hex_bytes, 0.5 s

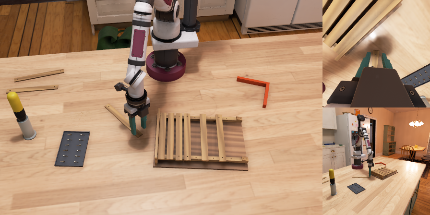R -79 954 776, 0 100 0, -74 0 -68, 34. Camera 995, 0 74 68, 100 0 0

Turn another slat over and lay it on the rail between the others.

48E80274380080080093C
